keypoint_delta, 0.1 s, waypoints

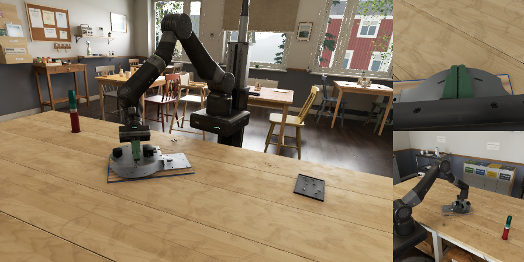R -193 385 765, 23 64 -73, -95 0 -31, 0. Base. Camera 1227, 2 34 94, 100 -5 0

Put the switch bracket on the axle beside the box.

R500502500500500500500500500
